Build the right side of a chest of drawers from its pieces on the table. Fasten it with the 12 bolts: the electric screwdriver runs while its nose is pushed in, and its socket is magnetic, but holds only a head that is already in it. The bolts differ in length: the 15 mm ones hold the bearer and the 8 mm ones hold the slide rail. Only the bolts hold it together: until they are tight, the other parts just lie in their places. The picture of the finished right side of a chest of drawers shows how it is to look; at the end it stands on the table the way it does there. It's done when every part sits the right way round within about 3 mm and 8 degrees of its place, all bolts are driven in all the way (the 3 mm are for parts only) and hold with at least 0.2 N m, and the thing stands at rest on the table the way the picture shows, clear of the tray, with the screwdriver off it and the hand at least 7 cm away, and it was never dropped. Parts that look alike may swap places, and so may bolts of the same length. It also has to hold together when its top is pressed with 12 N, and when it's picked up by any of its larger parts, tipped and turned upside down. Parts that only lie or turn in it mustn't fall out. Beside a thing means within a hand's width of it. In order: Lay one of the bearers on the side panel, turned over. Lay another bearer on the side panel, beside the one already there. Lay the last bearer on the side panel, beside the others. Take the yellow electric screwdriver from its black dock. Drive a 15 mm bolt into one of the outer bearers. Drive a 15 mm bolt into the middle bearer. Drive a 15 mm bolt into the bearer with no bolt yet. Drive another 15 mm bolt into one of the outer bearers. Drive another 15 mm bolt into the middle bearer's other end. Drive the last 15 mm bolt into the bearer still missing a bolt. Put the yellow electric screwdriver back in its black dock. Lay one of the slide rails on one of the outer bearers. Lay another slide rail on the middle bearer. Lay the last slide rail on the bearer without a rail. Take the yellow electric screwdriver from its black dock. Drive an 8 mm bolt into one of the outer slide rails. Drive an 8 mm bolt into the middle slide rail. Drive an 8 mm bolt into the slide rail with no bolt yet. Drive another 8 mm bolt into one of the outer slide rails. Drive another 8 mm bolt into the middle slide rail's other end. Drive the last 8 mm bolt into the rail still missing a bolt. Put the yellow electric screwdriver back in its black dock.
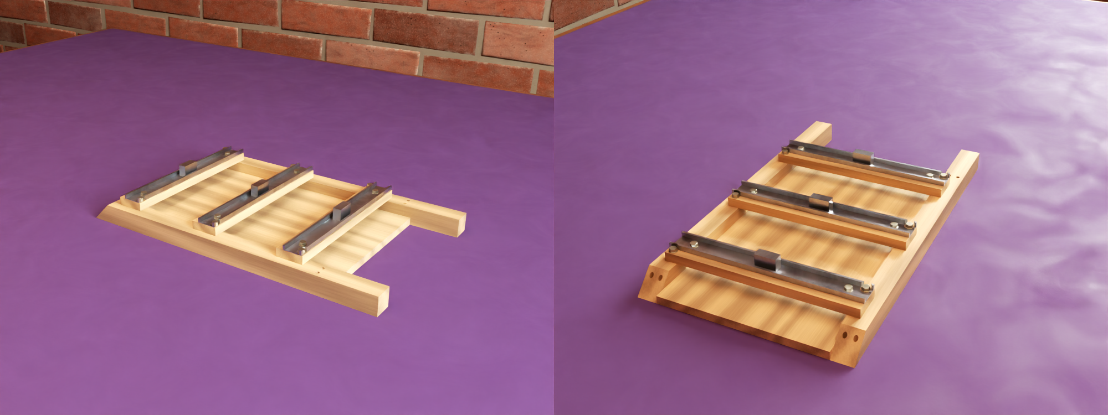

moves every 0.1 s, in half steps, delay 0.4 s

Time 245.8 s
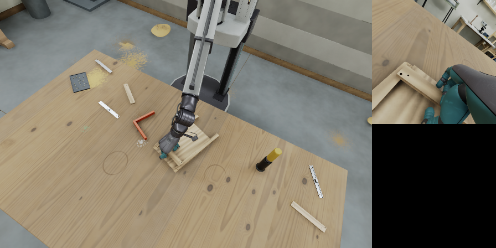C557 R500733356506600501425505434024t517518606i517578605m506536586r491531578l482532570e521676401

R500442500
R500472500
hold
hold
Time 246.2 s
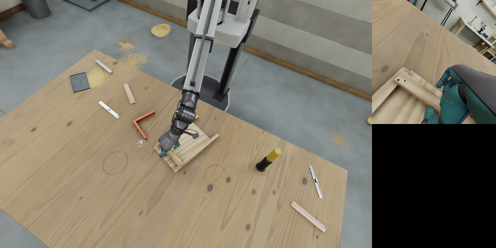C557 R500724356506600501425505434024t517518606i517578605m506536586r491531578l482532570e521665401

hold
hold
hold
hold
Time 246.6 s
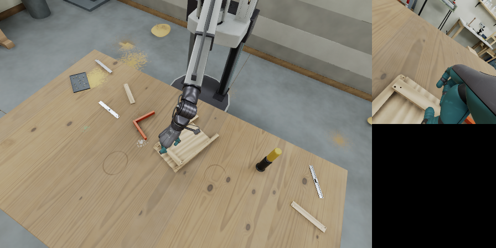C557 R501718356506600501425505434024t517518606i517578605m506536586r491531578l482532570e521662401

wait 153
R491498511500502502500t500503499i500498500
R472490534t500502500
R455484557498504500500t500510498i501490498m500499498r500499497l500499499
R448484573498506500500t502518494i503482493m500498496r500499496l501499496
R445488581500508502500t502521492i504479491m500498496r500499496
R439486590500508502500t500494501i499505503m500501502r500501502l500501502
R435486592500508502500l500501502
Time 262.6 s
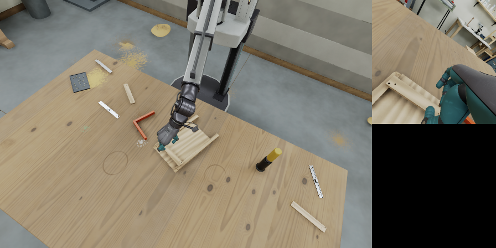C557 R496716363505600500424504435019t517522605i517575605m506536586r491531578l482532570e518661407

R434488594502508502500t499485504
R434494596502508502500i499506501l500500502
R438498596500508502500
R440500596500508502500
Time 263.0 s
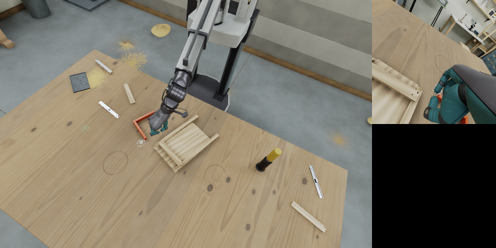C557 R483713381504600499420502440009t517528604i518568604m506536585r491531577l482532569e509659424

R438504594502508504500
R436508594502508504500
R436510594500508502500
R438514596500508502500
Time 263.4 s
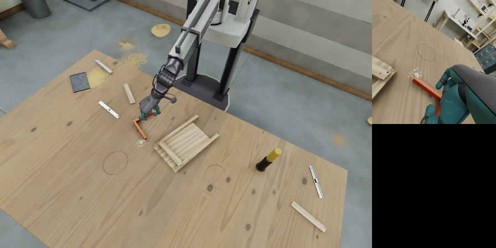C557 R470712401503600499417501444018t517522604i517574605m506536586r491532578l482532570e500658442

R438520594500508502500
R437524590502508502500
R441526586502508502500
R445524581500508504500
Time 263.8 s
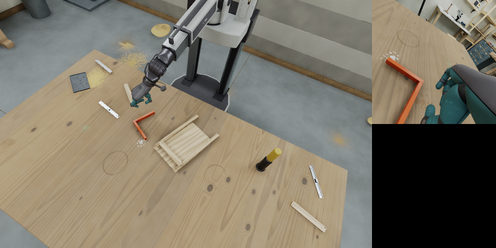C557 R457714421501600498414500449018t517522604i517574605m506536586r491532578l482532571e492659460

R447524577500506504500
R448526569502506502500
R453526559502506502500
R467522546
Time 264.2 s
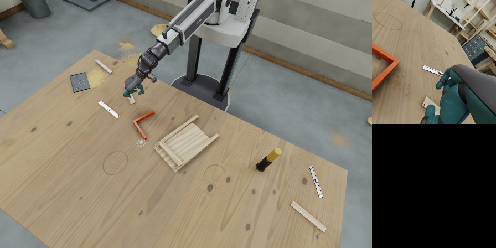C557 R444719440499600498411499454018t517522604i517574605m506536586r491532578l482532571e483664475

R483512523500502502500
R494504506500502500500
hold
hold
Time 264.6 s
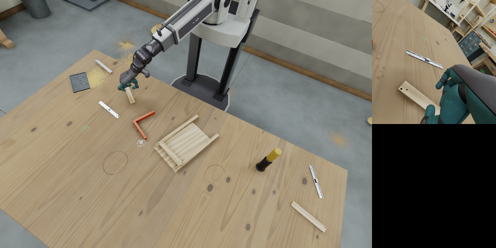C557 R435725452498600499410498457018t517522604i517574605m506536586r491532578l482532571e477668485

hold
hold
hold
hold
hold
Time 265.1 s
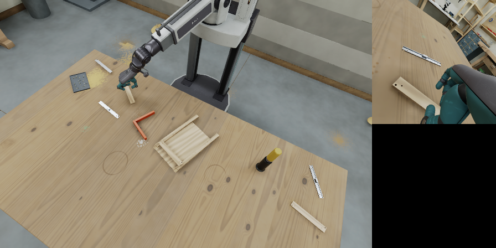C557 R435725453498600499409498458018t517522604i517574605m506536586r491532578l482532571e477668485

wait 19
R498514500
R496534502
R494544502
R494542502
R496528502
hold
hold
